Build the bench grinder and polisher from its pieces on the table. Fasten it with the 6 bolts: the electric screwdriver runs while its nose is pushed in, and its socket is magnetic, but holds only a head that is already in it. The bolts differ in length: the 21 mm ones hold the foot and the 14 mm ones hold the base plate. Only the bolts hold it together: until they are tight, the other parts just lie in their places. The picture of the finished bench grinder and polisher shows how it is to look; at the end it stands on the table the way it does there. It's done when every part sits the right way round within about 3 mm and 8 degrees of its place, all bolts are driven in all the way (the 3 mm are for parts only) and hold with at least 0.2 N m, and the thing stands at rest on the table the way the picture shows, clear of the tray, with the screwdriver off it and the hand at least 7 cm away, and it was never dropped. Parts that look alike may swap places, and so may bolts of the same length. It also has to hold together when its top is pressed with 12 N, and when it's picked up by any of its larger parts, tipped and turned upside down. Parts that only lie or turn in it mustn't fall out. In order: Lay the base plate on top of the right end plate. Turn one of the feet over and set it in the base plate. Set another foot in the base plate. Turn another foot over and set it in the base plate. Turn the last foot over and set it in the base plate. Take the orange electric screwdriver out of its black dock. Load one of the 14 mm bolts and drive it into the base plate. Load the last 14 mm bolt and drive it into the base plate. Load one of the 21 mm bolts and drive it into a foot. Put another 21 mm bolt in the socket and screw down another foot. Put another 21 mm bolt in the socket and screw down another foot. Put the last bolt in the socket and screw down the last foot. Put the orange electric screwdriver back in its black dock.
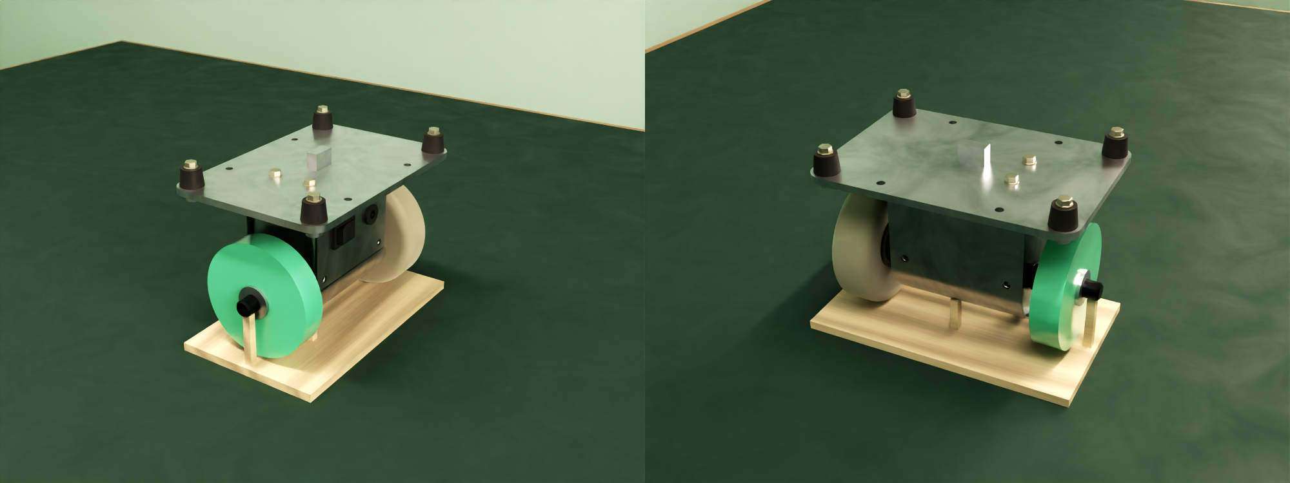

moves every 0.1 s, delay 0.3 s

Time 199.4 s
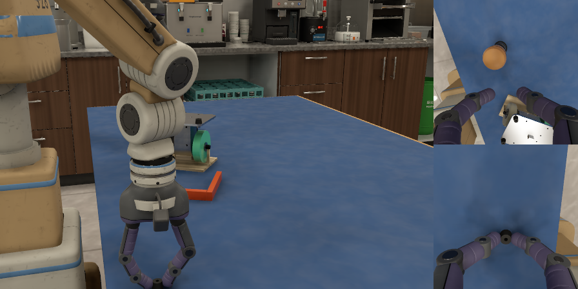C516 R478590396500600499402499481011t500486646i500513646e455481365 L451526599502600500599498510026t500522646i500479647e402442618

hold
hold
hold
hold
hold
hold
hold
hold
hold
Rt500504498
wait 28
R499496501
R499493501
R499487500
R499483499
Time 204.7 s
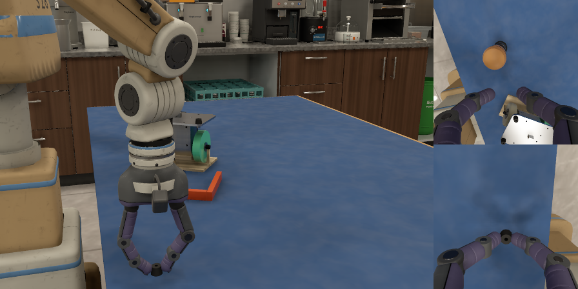C516 R478584396500600499402499481010t500487646i500514647e453479363 L451526599502600500599498510026t500522646i500479647e402442618

B500529500
B500538501
B500547501
B500553501
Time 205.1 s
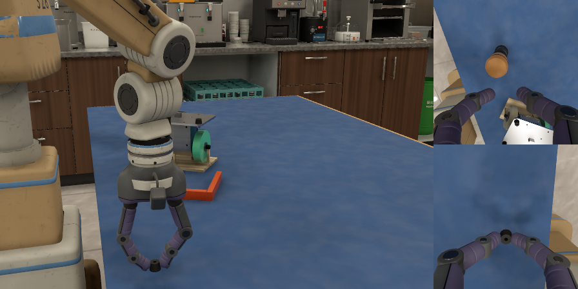C516 R476584401499600499402499481011t500487646i500514647e452479367 L450525604501600500599499510026t500522646i500479647e401442622

B500559501
B500564501
B499567500
B499569501
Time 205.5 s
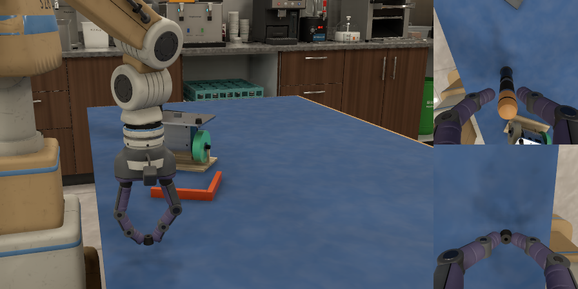C516 R471584421500600499402499480011t500487646i500514647e447479385 L443526624502600500599498510026t500522646i500479647e395442641

B500572501
B500570501
B500569501
B500566501
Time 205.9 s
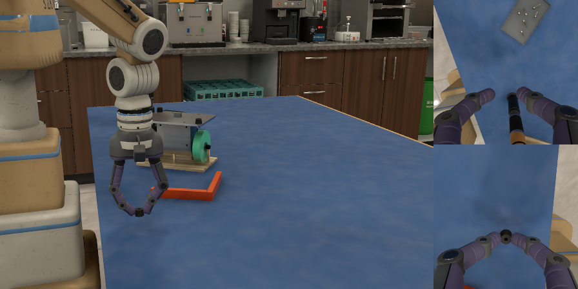C516 R462584449500600499402499480011t500487646i500514647e439479412 L435525652502600500599498510026t500522646i500479647e387442668

B500560501
B499556501
B499548500
B500540500
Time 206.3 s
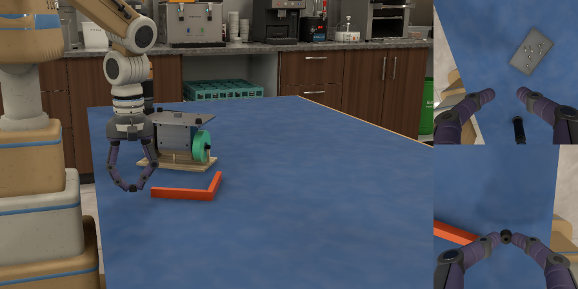C516 R456584474500600499402499480011t500487646i500514647e431479440 L428526677502600499599498511026t500522646i500479647e379442695

B500532500
B500523501
B500514500
hold
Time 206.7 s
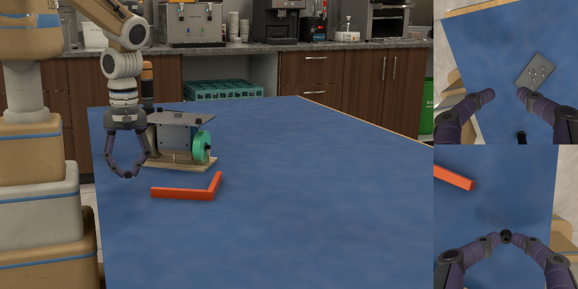C516 R449584496500600499402500480011t500487646i500514647e425479461 L421526699502600499599498511026t500522646i500479647e373442716

Ri500494498
hold
hold
hold
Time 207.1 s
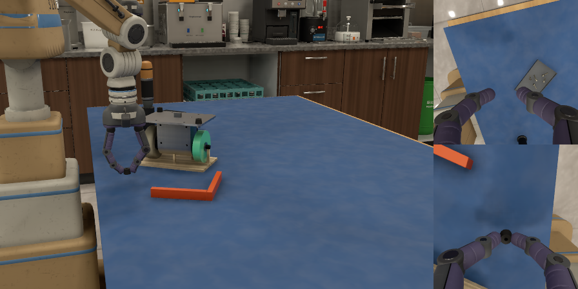C516 R448584501500600499402499480011t500487646i500514647e423479467 L419526704502600499599498511026t500522646i500479647e371442722

hold
hold
hold
hold
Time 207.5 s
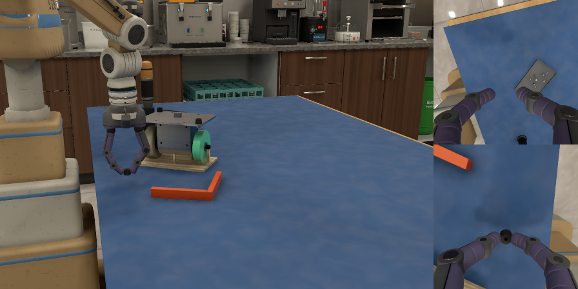C516 R448584500500600499402499480011t500486646i500513647e423479467 L419526703502600500599498511026t500522646i500479647e371442722

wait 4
R499498501
R500495502
R503489504
R509477510
R515466516
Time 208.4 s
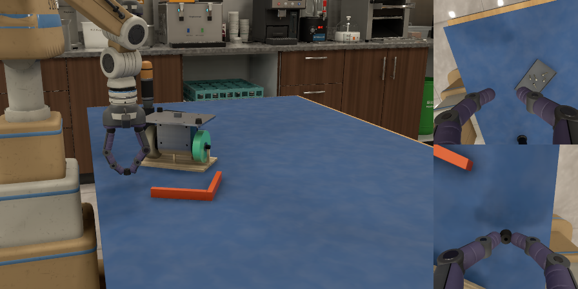C516 R448584501500600499402499480011t500486646i500513647e424479467 L420526703502600500599498511026t500522646i500479647e371442722

R518458519
R517455519
R519454519
R522458520e521476519
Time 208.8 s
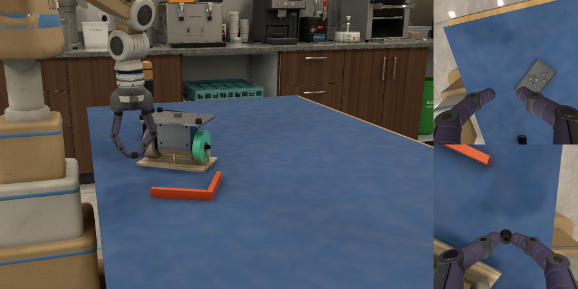C516 R452575504500600499402500480010t500486646i500513647e425477468 L419526703502600500599498511026t500522646i500479647e371442722

R526468524e527471527
R532477529e530471535
R535487533
R536492534
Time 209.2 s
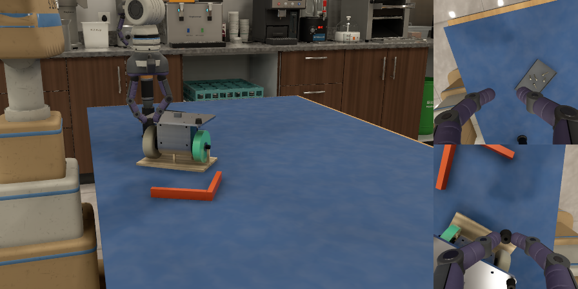C516 R462555513500600499402500480010t500486646i500513647e431470473 L419525703501600500599499511026t500522646i500479647e371442722

R537496537
R536500537
R535503536500501499500
R532505531
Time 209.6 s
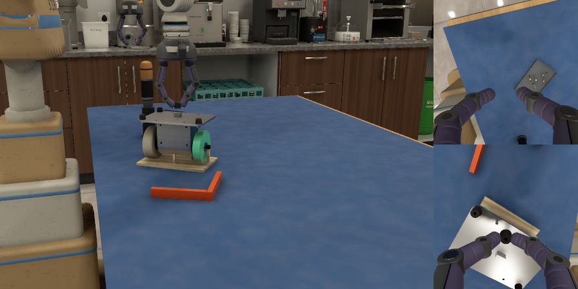C516 R477551527499600499402499480010t500486646i500513647e443461488 L420526703502600500599498511026t500522646i500479647e371442722

R524509523
R515511515
R507508507
R501504501
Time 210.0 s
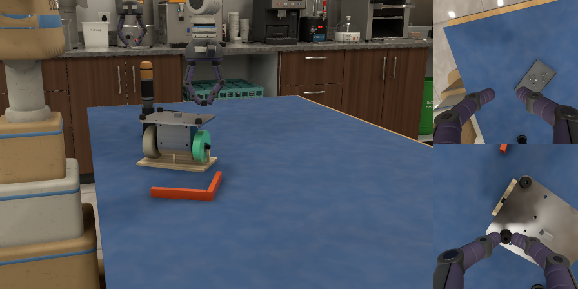C516 R492553542499600499402499481010t500486646i500513647e453463509 L420526703502600500599498511026t500522646i500479647e370442722

hold
hold
hold
hold
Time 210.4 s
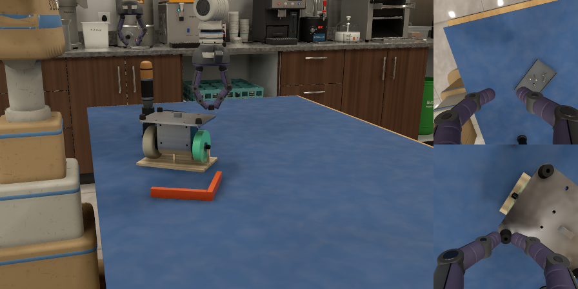C516 R495556545499600499402499481010t500486646i500513647e454465516 L419526703502600500599498511026t500522646i500479647e370442722

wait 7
R499500499
R500502500
R500506500
R500508500
R499506500
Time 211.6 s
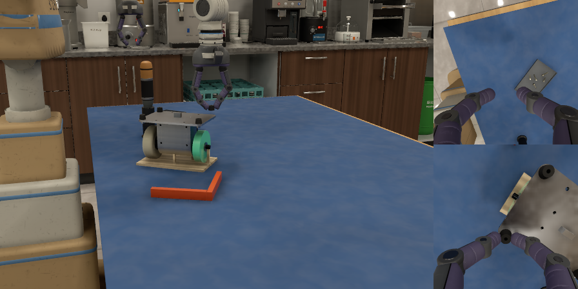C516 R495556545500600499402500481010t500486646i500513647e454466516 L419526703502600499599498511026t500522646i500479647e370442722

R499503500
hold
hold
hold
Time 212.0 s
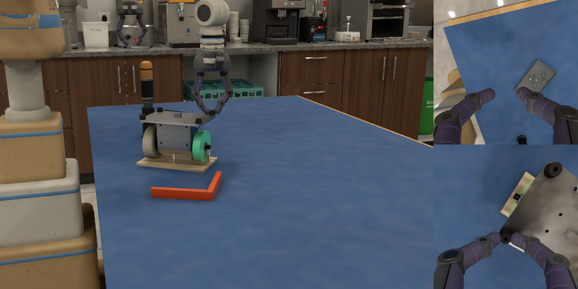C516 R496559545500600499402499481010t500486646i500513647e455468517 L419526703502600499599498511026t500522646i500479647e370442722

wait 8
R498498500
hold
R497498500
hold
hold
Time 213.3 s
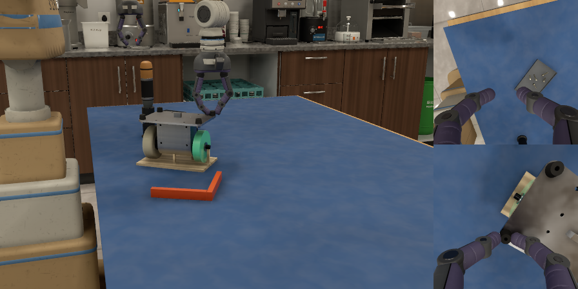C516 R496560545500600499402499481010t500486646i500513647e455468517 L419526703502600499599498511026t500522646i500479647e370442722

R498499499
hold
hold
hold
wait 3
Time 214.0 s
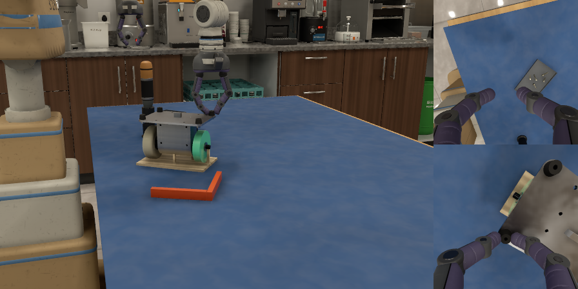C516 R495560545500600499402500481010t500486646i500513647e455468517 L419526703502600499599498511026t500522646i500479647e370442722

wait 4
Rt500503499i500496498
Rt500501500i500499500
Rt500499500i500501500
Rt500497500i500503500
Rt500495500i500505500
Rt500493500i500507500
Rt500495500i500505500
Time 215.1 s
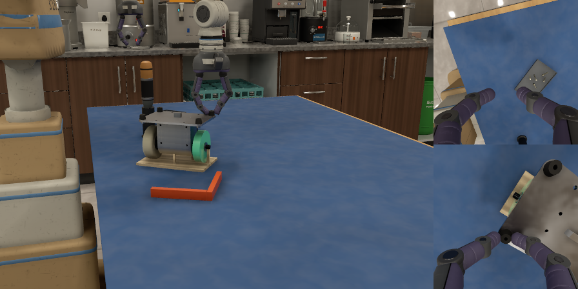C516 R495560545500600499402500481013t500485646i500514647e455468517 L419526703502600499599498511026t500522646i500479647e370442722

hold
hold
hold
hold
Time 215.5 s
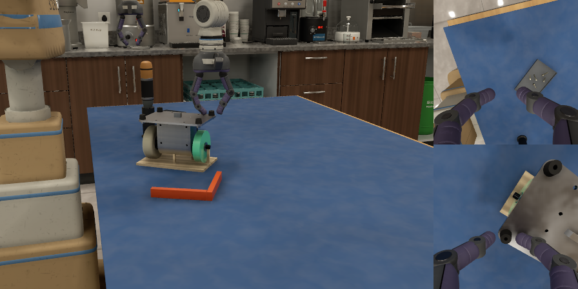C516 R495560545500600499402500481026t500478646i500521647e455468517 L419526703502600499599498511026t500522646i500479647e370442722

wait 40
R498497499
R498496499
R498490501
R497483502t500498500i500502500e499488503
R492474508t500497500i500503500
R484467515t500498500i500502500
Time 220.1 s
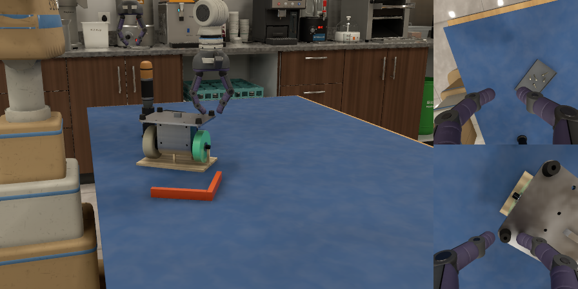C516 R495559545500600499402499481026t500478646i500521647e455467517 L419526703502600500599498511026t500522646i500479647e370442722

R481461521t500496500i500504500e497474506
R478458525t500498500i500502500e495467511
R477458527500501501500t500495500i500506500e493465516
R475459529t500498500i500502500e491467518
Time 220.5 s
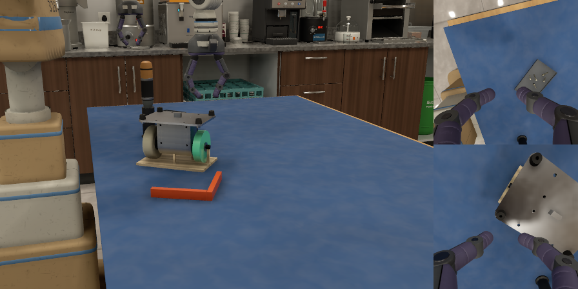C516 R492550549500600499402500481031t500476646i500523647e454461516 L419526703502600500599499511026t500522646i500479647e370443722

R472468531t500494500i500506500
R468480536t500498500i500502500e492480523
R466491538500501501500t500493500i500507500
R464496540t500499500i500502500
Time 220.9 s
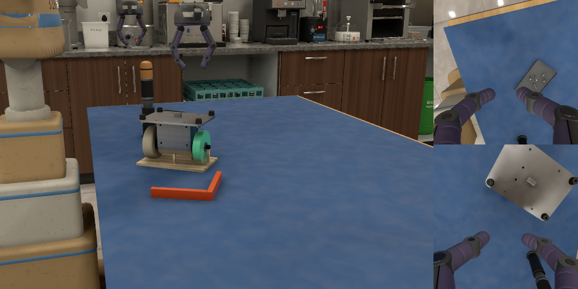C516 R482530562501600499402500482040t500472646i500528647e450446520 L419526703501600499599499511026t500522646i500479647e371442722

R465498539t500493500i500508500e498497529
R463498539t500498500i500502500
R463496539501501500500t500492500i500508500
R463495540t500498500i500502500
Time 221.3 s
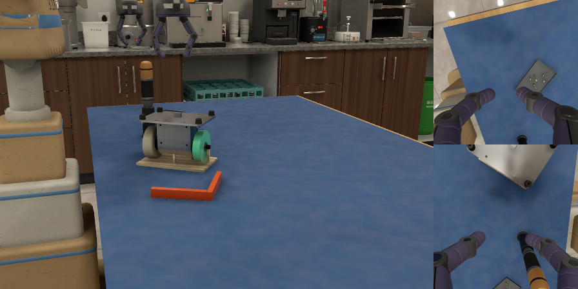C516 R467527579500600498401500483050t500467646i500533647e448440530 L419526704502600499599498511026t500522646i500479647e370442722

R466494537t500493500i500507500
R471494531t500498500i500502500e487496530
R480495522t500496500i500505500
R489496512
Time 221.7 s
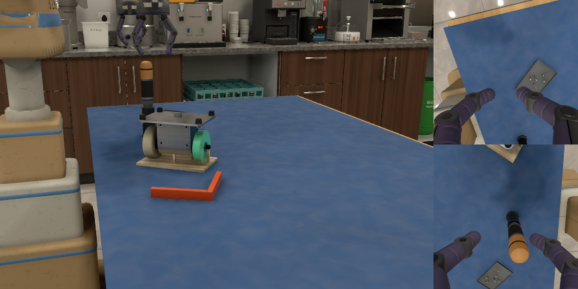C516 R454526594501600498401500484061t500460646i500538647e446439544 L419526704502600499599499511026t500522646i500479647e371442722

R496497504
hold
R499499499
hold
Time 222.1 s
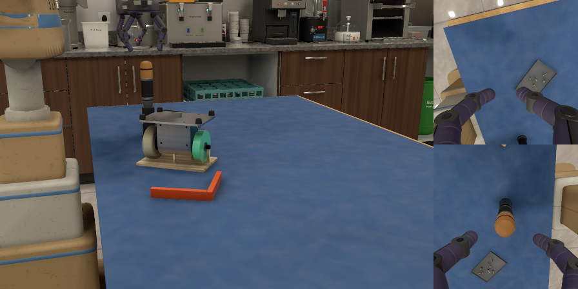C516 R445524605500600498401500484070t500456646i500543647e441438553 L419526704502600499599498511026t500522646i500479647e371442722

hold
R499499498
hold
hold
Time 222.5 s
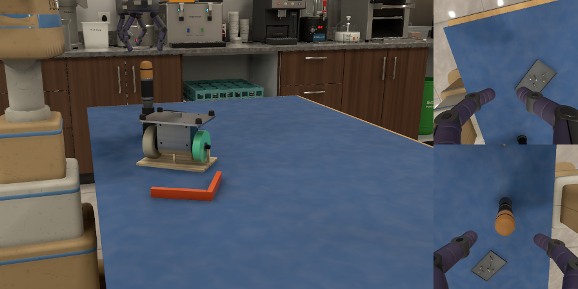C516 R445524605500600499401500484071t500456646i500543647e441438554 L419526704502600499599498511026t500522646i500479647e371442722

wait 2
R499501499
R499506500
R500516502
R501527502
R501538500
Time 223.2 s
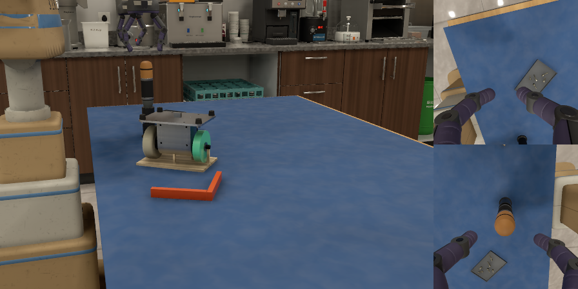C516 R445525605500600499401500484071t500456646i500543647e441438554 L419526704502600499599498511026t500522646i500479647e371442722

R501544499e508527509
R500545498
R499542499
R499532499
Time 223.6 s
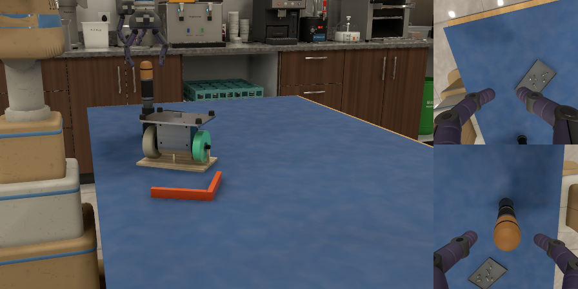C516 R446536606500600498401500484071t500456646i500544647e444445556 L419526704502600499599498511026t500522646i500479647e371442722

R499523499
R499511498
R498504498
hold
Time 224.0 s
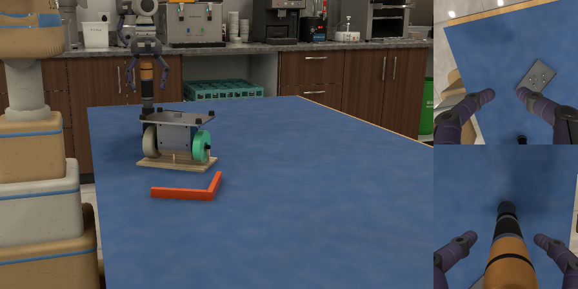C516 R446555606500600498401500484071t500456646i500544647e446456560 L419526704502600499599498511026t500522646i500479647e371442722

hold
hold
hold
hold
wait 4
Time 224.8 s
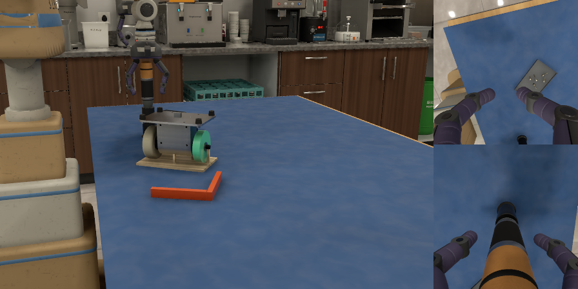C516 R446557606500600499401500484071t500456646i500544647e446459560 L419526704502600499599498511026t500522646i500479647e371442722

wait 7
R498499498
R497499498
R498499498
hold
hold
hold
hold
hold
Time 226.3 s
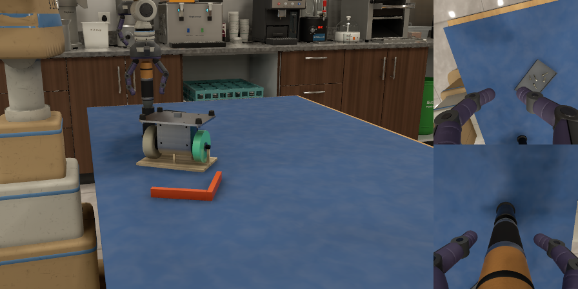C516 R445557606500600499401500484071t500456646i500544647e446459560 L419526704502600499599498511026t500522646i500479647e371442722

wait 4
R498501499
R498502499
R499502498
R499502498t500502500i500498500
Rt500505500i500495500
hold
Rt500505500i500495500
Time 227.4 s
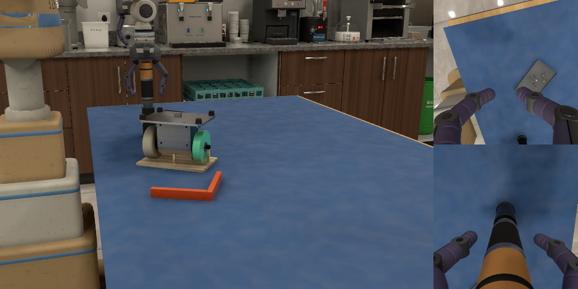C516 R445558606500600499401500484071t500456646i500544647e446459560 L419526704502600499599498511026t500522646i500479647e371442722

Rt500505500i500495500
Rt500505500i500495500
Rt500505500i500495500
Rt500505500i500495500
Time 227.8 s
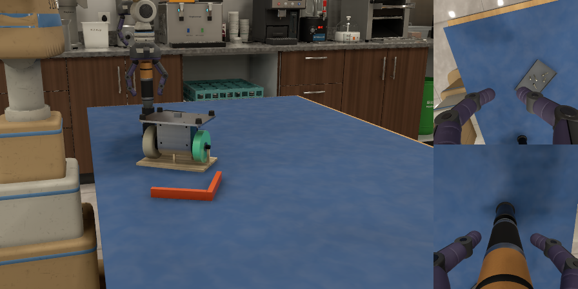C516 R445558606500600499401500484060t500462646i500538647e446459560 L419526704502600499599498511026t500522646i500479647e371442722

Rt500506500i500494500
Rt500506500i500494500
Rt500506500i500494500
Rt500506500i500494500
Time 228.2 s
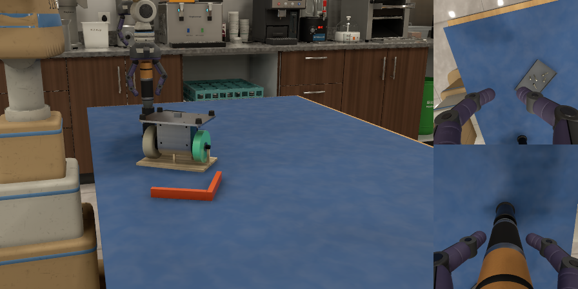C516 R445558606500600499401500484050t500467646i500533647e446459560 L419526704502600499599498511026t500522646i500479647e371442722

Rt500501500i500494500
Ri500494499
Rt500503499i500497499
Rt500514496i500484495
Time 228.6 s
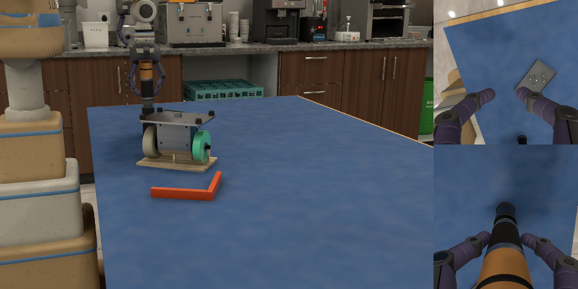C516 R445558606500600499401500484036t500474647i500526647e446459560 L419526704502600499599498511026t500522646i500479647e371442722

Rt500523492i500472489
Rt500527489i500465483
hold
hold
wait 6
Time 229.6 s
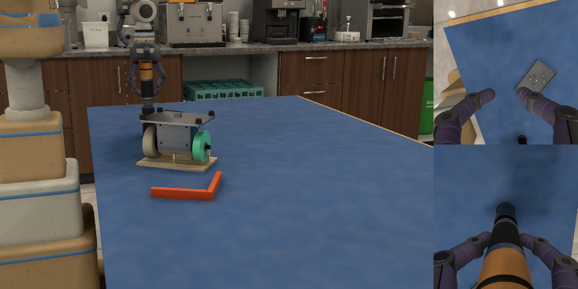C516 R445558606500600499401500484030t500476646i500523646e446459560 L419526704502600499599498511026t500522646i500479647e371442722

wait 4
Lt500509503i500491502
Lt500523504i500473504
Lt500539503i500459502
Lt500540498i500461498
Lt500528495i500471495
Lt500514496
Lt500507498
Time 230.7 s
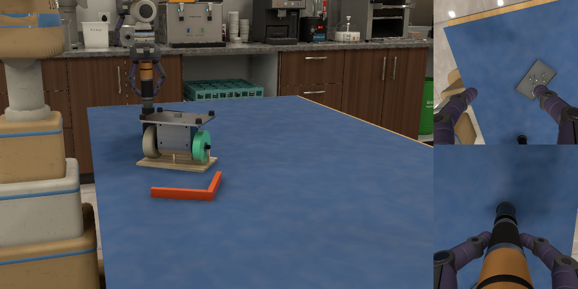C516 R445558606500600499401500484030t500476646i500523646e446459560 L419526704502600499599498511089t500553651i500448651e371442722

hold
Lt500501500i500499500
hold
hold
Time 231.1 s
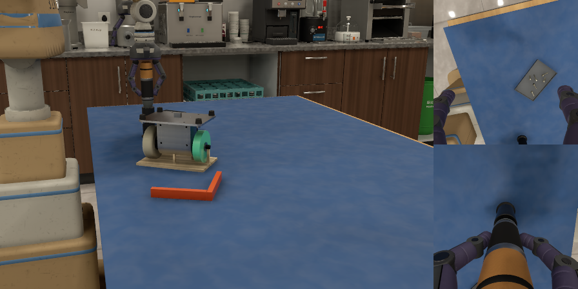C516 R445558606500600499401500484030t500476646i500523646e446459560 L419526704502600499599498511126t500575646i500427647e371442722

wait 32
R499499498 L501501498
R499496498 L505504497
R499487498 L515515493
R499475498 L524527488
R499465498 L529534485
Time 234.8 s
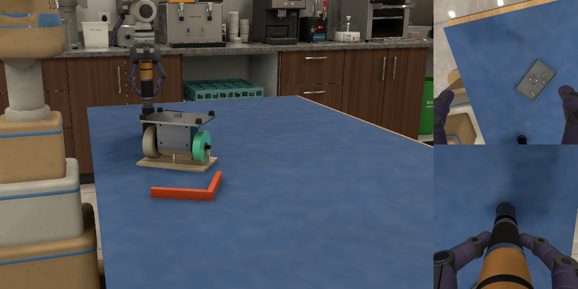C516 R445558606500600499401500484030t500476646i500523647e446459560 L420526704502600499599498511126t500575646i500426647e371442722

R499461499 L531536483
R498459499e492473496 L532537482
R497460499 L532535482500500499500
R498459499 L532534482
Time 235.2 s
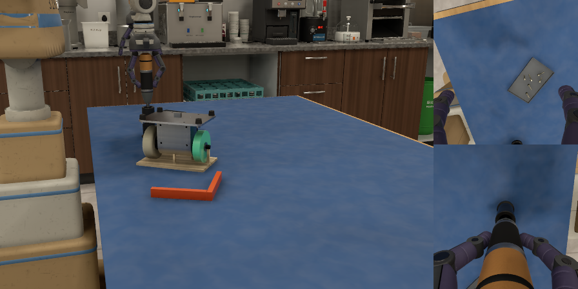C516 R445550606500600499401500484030t500476646i500523647e446454558 L429536700501600499599499511126t500575646i500426647e382447718

R499460499 L530530484
R495460498 L521520488
R489462495 L510508493
R482461493e485471492 L503502497
